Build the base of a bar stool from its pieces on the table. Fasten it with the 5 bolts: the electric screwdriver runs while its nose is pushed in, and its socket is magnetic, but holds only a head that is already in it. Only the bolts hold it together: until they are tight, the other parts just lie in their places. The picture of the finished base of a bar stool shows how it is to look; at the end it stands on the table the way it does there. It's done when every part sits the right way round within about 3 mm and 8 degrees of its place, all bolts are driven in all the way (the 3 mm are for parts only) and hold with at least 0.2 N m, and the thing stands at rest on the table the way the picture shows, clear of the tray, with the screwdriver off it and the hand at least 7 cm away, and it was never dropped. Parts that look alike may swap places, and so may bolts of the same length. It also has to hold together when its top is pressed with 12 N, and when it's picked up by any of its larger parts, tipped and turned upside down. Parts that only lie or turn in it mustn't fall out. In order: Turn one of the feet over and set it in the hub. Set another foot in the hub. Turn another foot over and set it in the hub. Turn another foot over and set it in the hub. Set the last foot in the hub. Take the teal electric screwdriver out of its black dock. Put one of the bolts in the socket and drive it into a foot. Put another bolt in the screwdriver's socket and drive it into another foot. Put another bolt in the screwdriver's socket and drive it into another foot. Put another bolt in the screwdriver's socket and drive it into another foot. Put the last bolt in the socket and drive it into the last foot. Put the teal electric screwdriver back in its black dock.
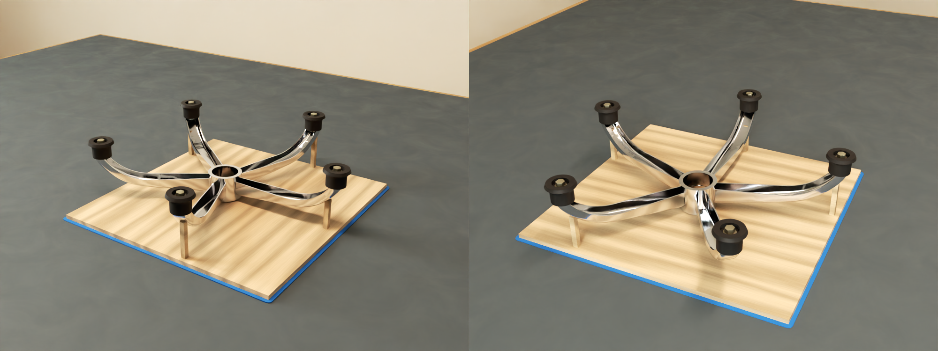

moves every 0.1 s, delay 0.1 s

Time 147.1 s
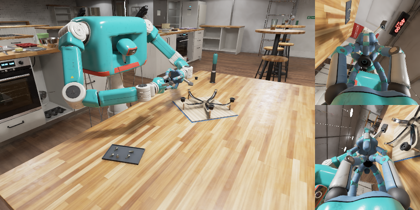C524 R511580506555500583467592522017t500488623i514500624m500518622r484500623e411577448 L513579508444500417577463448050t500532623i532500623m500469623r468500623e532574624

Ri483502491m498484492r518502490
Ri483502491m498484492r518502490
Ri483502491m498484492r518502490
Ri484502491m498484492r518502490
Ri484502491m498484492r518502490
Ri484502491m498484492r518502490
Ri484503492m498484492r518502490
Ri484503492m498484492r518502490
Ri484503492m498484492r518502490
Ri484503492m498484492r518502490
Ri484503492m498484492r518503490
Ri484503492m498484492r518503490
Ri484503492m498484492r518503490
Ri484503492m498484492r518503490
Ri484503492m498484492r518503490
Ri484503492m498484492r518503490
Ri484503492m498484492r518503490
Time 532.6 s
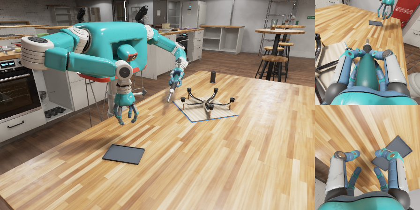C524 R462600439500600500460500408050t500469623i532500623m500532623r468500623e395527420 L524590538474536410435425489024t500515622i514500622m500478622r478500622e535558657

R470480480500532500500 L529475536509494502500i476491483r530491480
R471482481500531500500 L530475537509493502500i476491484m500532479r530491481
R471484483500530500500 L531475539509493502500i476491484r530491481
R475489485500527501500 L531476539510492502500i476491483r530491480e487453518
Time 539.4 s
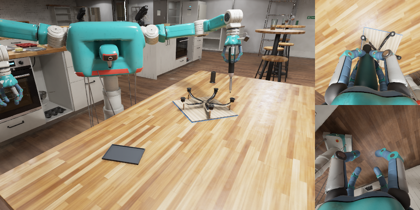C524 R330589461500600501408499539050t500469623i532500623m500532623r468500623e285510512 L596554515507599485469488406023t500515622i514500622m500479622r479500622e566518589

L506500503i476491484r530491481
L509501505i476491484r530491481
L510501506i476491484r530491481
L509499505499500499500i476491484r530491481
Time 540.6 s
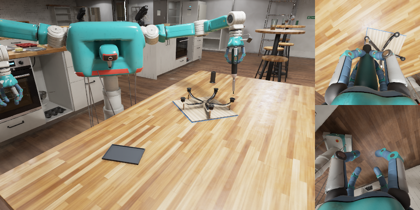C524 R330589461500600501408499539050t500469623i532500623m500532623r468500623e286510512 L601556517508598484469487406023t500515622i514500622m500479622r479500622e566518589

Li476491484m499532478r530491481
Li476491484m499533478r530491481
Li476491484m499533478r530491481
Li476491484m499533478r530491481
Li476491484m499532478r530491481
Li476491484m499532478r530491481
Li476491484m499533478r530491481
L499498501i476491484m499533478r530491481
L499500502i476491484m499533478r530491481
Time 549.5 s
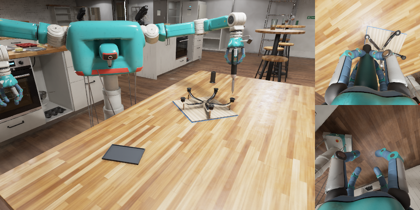C524 R330590461500600501408499539050t500469623i532500623m500532623r468500623e286510511 L601557519506599485469487406023t500515622i514500622m500479622r479500622e566516591

L500502500i476491484m499532478r530491481
L500502500i476491484m499532478r530491481
L500503500i476491484m499532478r530491481
L501503500i476491484m499532478r530491481
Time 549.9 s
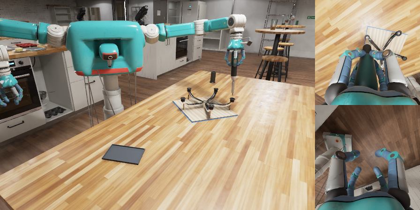C524 R330590461500600501408499539050t500469623i532500623m500532623r468500623e286510511 L601560519506599484469487406023t500515622i514500622m500479622r479500622e566517591

L501503500i476491484m499532478r530491481
L501503500i476491484m499532478r530491481
L500503501i476491484m499532478r530491481
L500502501i476491484m499532478r530491481
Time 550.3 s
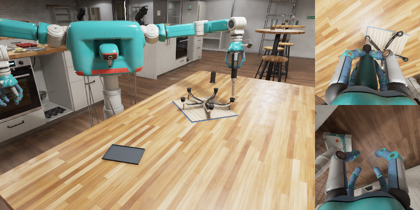C524 R330590461500600501408499539050t500469623i532500623m500532623r468500623e286510512 L602563518506599485469487406023t500515622i514500622m500479622r479500622e566518590

L500502501i476491484m499532478r530491481
L501503501i476491484m499532478r530491481
L501502500i476491484m499532478r530491481
L499498501i476491484m499532478r530491481
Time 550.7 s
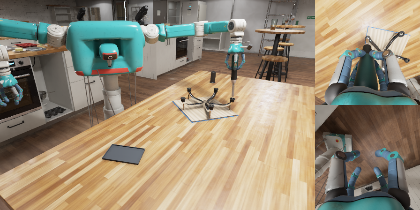C524 R330590461500600501408499539050t500469623i532500623m500532623r468500623e286510512 L602564518506599484469487406023t500515622i514500621m500479622r479500622e566519591

L500498501i477491484m499532479r530491481
Li476491484m499532478r530491481
Li476491484m499532478r530491481
Li476491484m499532478r530491481
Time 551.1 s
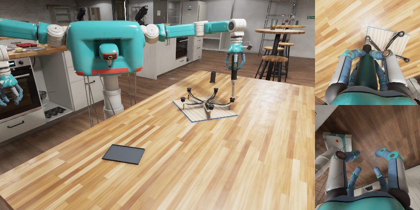C524 R330590461500600501408499539050t500469623i532500623m500532623r468500623e286510512 L602564518506599484469487406023t500515622i514500621m500479622r479500622e566519591

Li476491484m499532478r530491481
Li477491484m499532478r530491481
Li477491484m499532478r530491481
Li476491484m499532478r530491481
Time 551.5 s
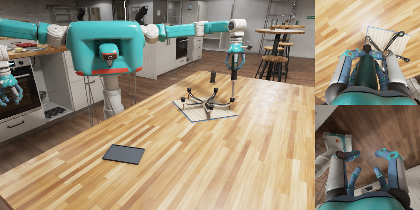C524 R330590461500600501408499539050t500469623i532500623m500532623r468500623e286510512 L602564518506599484469487406023t500515622i514500621m500479622r479500622e566519591

Li477491484m499532478r530491481
Li477491484m499532478r530491481
Li477491484m499532478r530491481
L499497500i477491484m499532478r530491481
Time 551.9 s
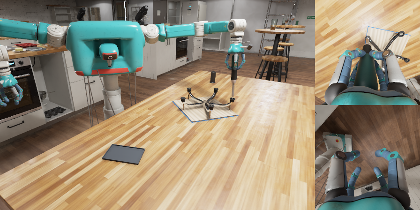C524 R330590461500600501408499539050t500469623i532500623m500532623r468500623e286510512 L602564518506599484469487406023t500515622i514500621m500479622r479500622e566519591

L498498500i477491484m499532478r530491481
Li477491484m499532479r530491481
L498498501i477491484m499532479r530491481
L498498500i476491484m499532479r530491481
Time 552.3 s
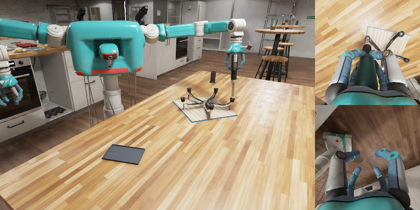C524 R330590461500600501408499539050t500469623i532500623m500532623r468500623e286510512 L602564518506599485469487406023t500515622i514500621m500479622r479500622e566519591

Li476491484m499532479r530491481
L498497500i476491484m499532479r530491481
L498498500i476491484m499532479r530491481
L498498500i477491484m499532479r530491481
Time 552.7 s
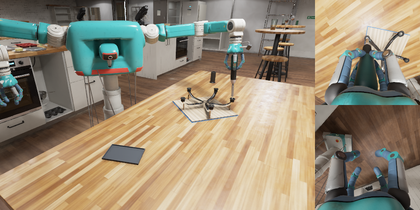C524 R330590461500600501408499539050t500469623i532500623m500532623r468500623e286510512 L601564518506599485469487406023t500515622i514500621m500479622r479500622e566518591

L499497499500499500500i477491484m499532479r530491481
L500497497502499500500i476491484m499532479r530491481
L502497495503500501500i477491484m499532479r530491481
L503497494504500502500i477491484m499532478r530491481
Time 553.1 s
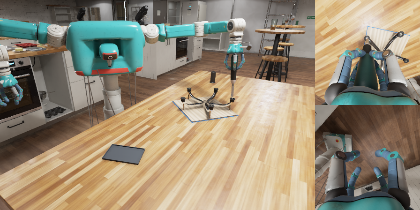C524 R330590461500600501408499539050t500469623i532500623m500532623r468500623e286510512 L601564517506599487470489405023t500515622i514500621m500479622r479500622e566519589

L504497493505500502500i477491484m499532479r530491481
L504497492505500502500i477491484m499532479r530491481
L503497494504500502500i477491484m499532478r530491481
L502498496504500502500i477491484m499532479r530491481
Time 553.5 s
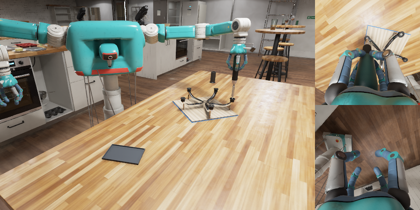C524 R330590461500600501408499539050t500469623i532500623m500532623r468500623e285510512 L603564514503600494470495405023t500515622i514500621m500479622r479500622e566522580

L500498497i477491484m499532479r530491481
Li476491484m499532478r530491481
L499497501i477491484m499532479r530491481
Li477491484m499532479r530491481
L500498501i477491484m499532479r530491481
